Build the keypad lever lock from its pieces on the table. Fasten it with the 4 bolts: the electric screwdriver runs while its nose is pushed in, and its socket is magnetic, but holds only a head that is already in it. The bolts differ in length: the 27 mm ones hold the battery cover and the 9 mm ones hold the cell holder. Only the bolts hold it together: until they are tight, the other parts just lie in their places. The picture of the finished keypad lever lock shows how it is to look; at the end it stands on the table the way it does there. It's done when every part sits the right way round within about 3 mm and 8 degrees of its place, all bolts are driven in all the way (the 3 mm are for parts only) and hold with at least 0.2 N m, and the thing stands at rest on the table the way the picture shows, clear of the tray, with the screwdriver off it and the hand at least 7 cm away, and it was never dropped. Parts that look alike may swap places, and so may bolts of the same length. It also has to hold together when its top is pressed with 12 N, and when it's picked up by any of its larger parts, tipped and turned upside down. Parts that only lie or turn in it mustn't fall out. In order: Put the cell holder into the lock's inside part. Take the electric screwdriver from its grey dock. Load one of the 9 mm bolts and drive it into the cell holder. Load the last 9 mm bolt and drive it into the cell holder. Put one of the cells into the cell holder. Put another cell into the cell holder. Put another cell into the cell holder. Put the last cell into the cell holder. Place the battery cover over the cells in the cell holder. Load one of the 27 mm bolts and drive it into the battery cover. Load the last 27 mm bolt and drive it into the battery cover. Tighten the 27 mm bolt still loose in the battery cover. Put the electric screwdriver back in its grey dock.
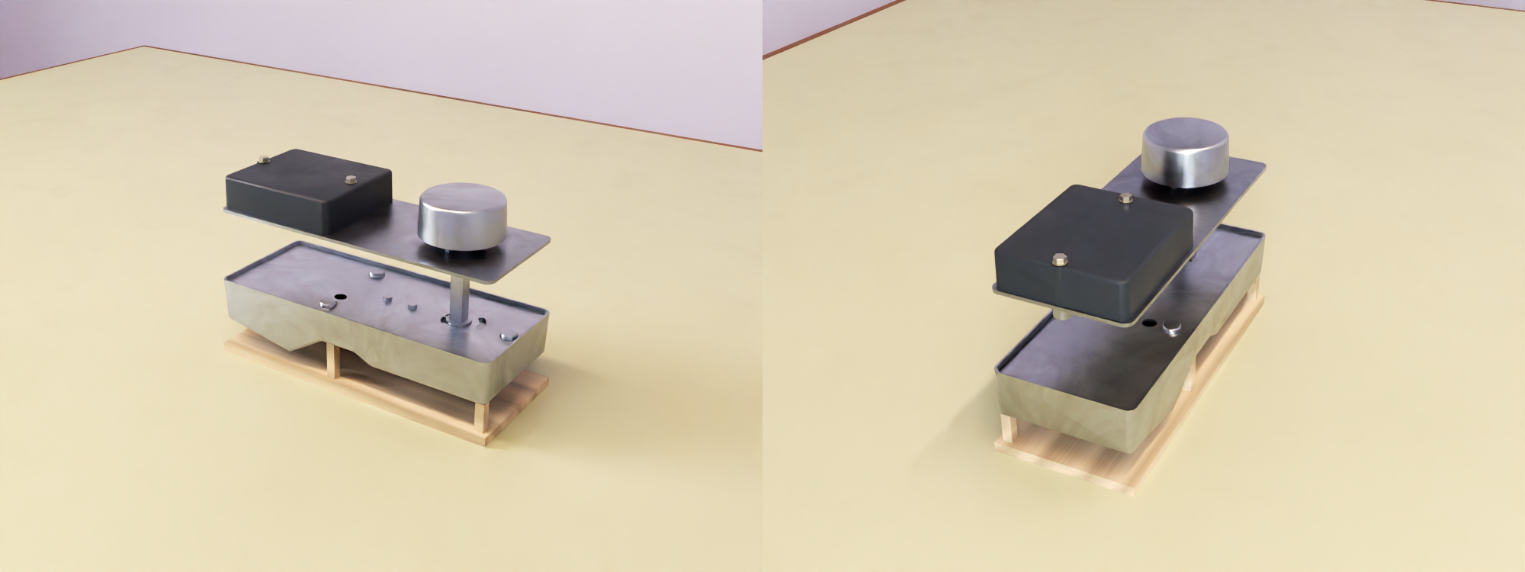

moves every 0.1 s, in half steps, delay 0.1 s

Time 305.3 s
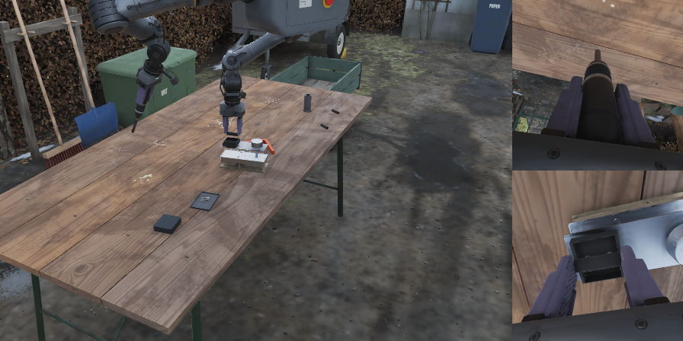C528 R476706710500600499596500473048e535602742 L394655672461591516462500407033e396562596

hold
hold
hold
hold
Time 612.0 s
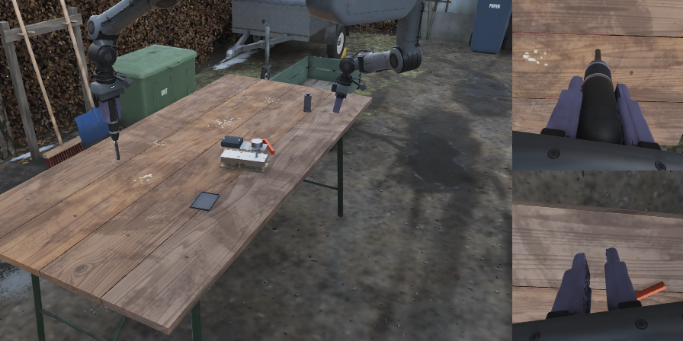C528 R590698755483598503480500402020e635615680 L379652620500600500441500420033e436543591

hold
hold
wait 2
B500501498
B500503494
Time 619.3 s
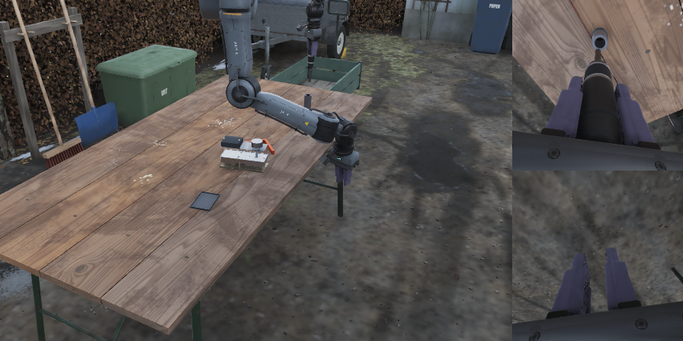C528 R577710613511598513427499568020e489626614 L572664864500600500463500593033e519556830

R502544500e498564498 L502540500e498542504
R500530500e498554496 L502528500e498528504
R500514500e498536496 L502512502
hold
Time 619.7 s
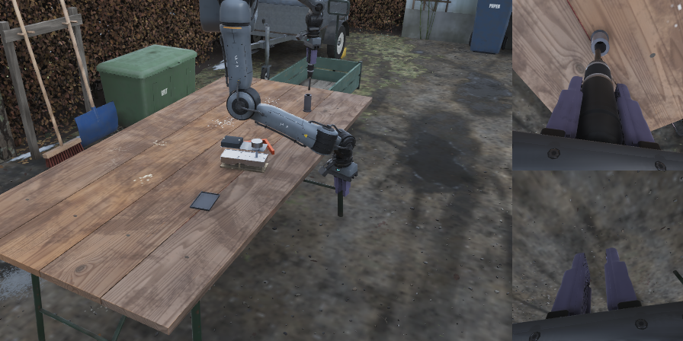C528 R577720613512598513427500568020e489636615 L572674864500600500463500593033e519565830

L500496502
hold
hold
hold
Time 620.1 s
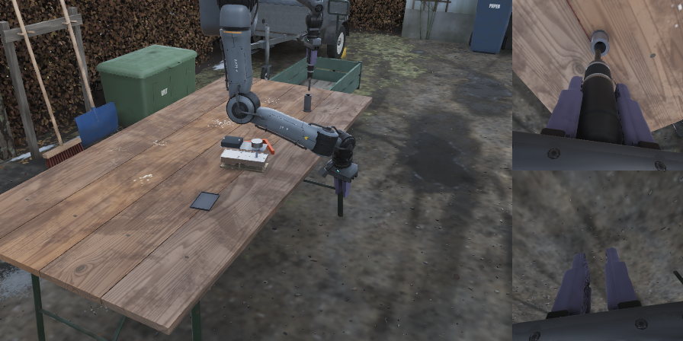C528 R577720613512598513427500568020e489638614 L572674864500600500463500593033e519566830

R500502502
hold
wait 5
L496508502
L494520504500500498500
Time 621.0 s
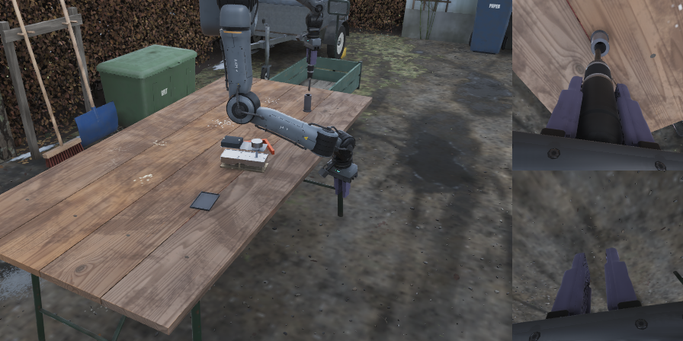C528 R577720613511598513427500568020e489638614 L572674864500600500463500593033e519566830

L494534504
L498546502
L502552500
L500552502
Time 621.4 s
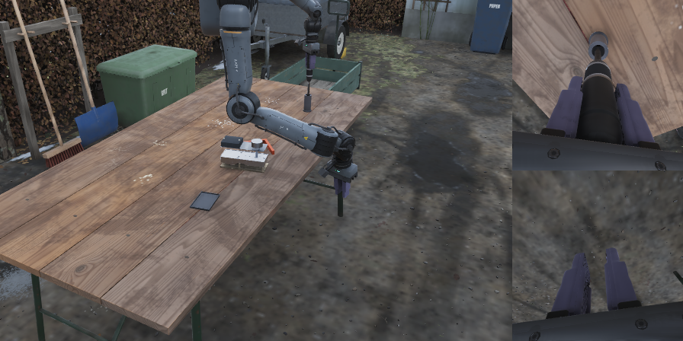C528 R577720613511598513427500568020e489638614 L571682865501600499463501593033e521570829

L500552502e526532480
L500550500
L500540498
L498530500
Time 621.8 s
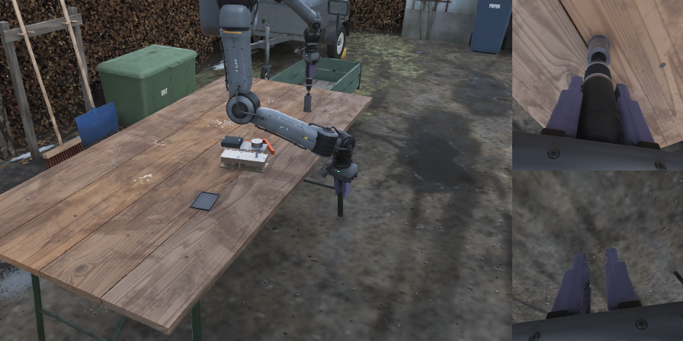C528 R577720613511598513427500568020e489638614 L572694865501600499463501593033e527578824

L500520502
L502512502
L500510500
L500510500
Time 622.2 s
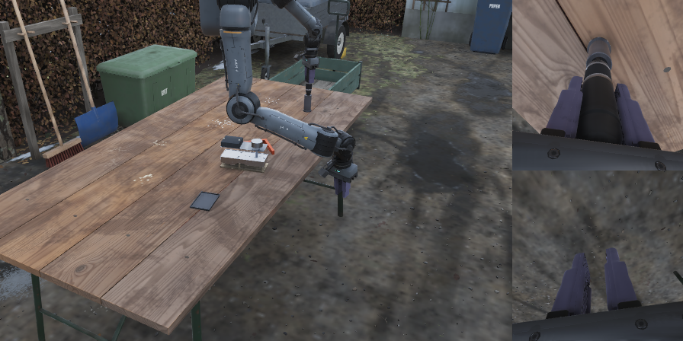C528 R577720613512598513427500568020e489638614 L571699864501600499463501593033e529583821

L500510500
L500508500
L500504500500500500500
hold
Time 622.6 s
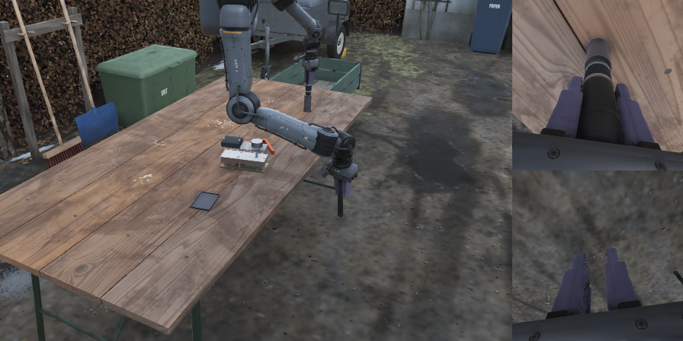C528 R577720613511598513427500568020e489638614 L571702865501600500463500593033e530586819

hold
hold
hold
L502504498500500500519
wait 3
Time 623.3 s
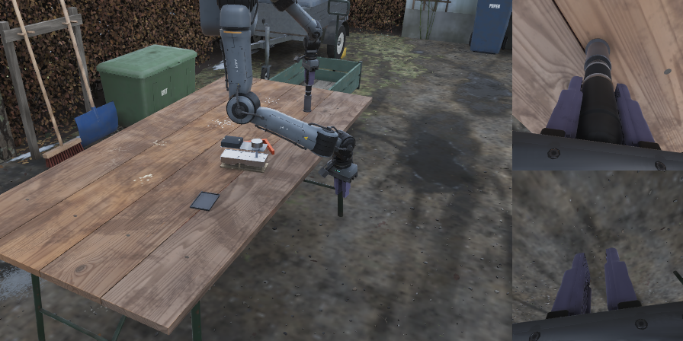C528 R577720613512598513427500568020e489638614 L571702865500600500463500593033e530586819

hold
L498500502
L498494504
L500484502
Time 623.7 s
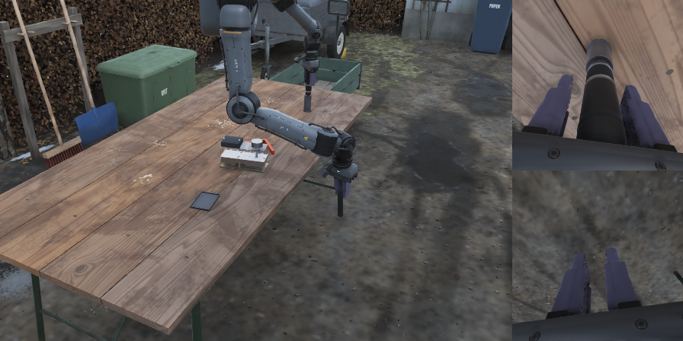C528 R577720613512598513427500568020e489638614 L572702864500600500463500593052e530586819

L500468500
L500450500
L500436500
L500430500
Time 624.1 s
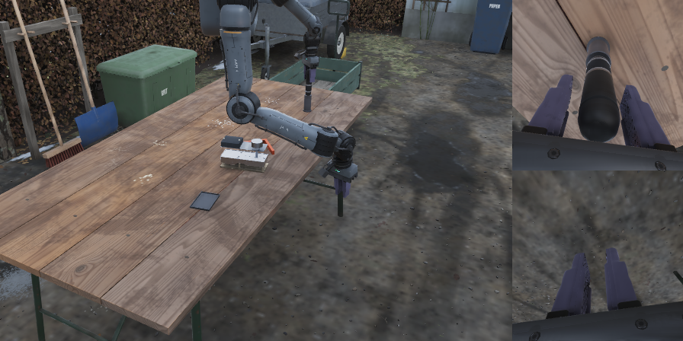C528 R577720613512598513427500568020e489638614 L571696865501600500463500593052e527580824

L500430498
L498436498
L498446498
L498462498
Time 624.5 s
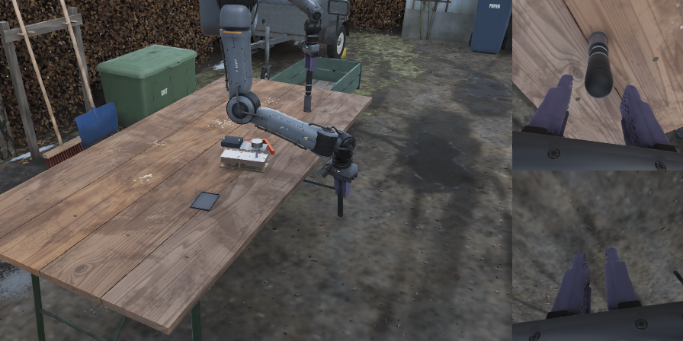C528 R577720613512598513427499568020e489638614 L571679864501600500463500593052e518567830

L500478500
hold
L500498500
hold
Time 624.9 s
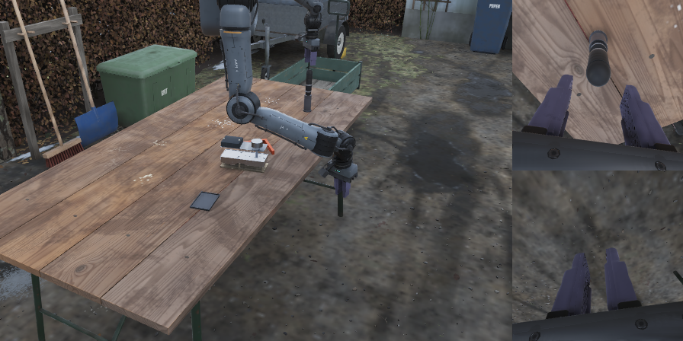C528 R577720613512598513427500568020e489638614 L571675864501600500463500593052e517566831

hold
hold
hold
hold
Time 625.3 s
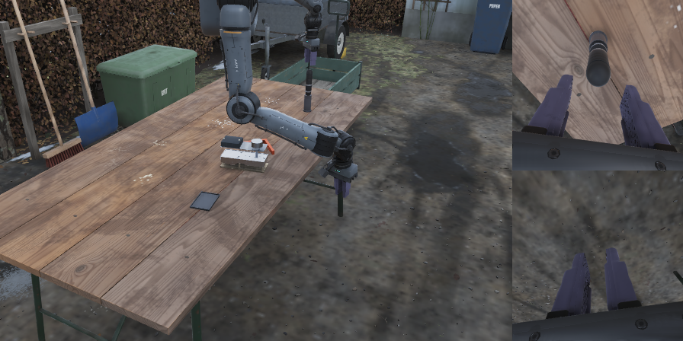C528 R577720613512598513427500568020e489638614 L571675864501600500463500593052e517566831

hold
hold
hold
hold
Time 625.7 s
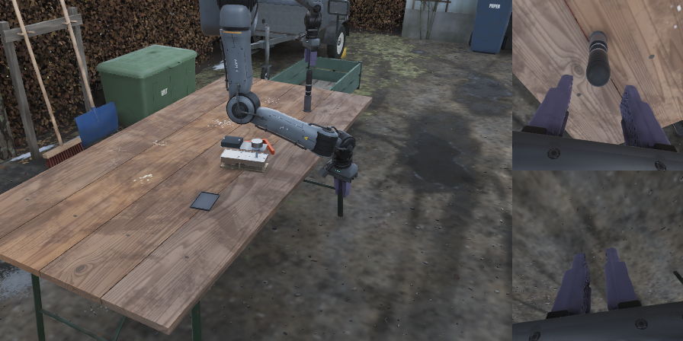C528 R577720613512598513427500568020e489638614 L571675864501600500463500593052e517566831

done
